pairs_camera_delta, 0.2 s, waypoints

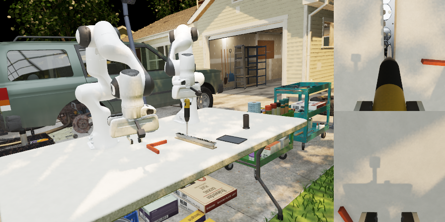R -129 121 961, 3 95 31, -92 15 -37, 24. L 119 -45 1376, 1 98 17, -79 12 -61, 33. Camera 447, -8 -98 -19

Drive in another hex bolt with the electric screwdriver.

L: position x=+0 y=-1 z=+0 rotation rx=+0.0 ry=+0.0 rz=-0.1 grip=-33
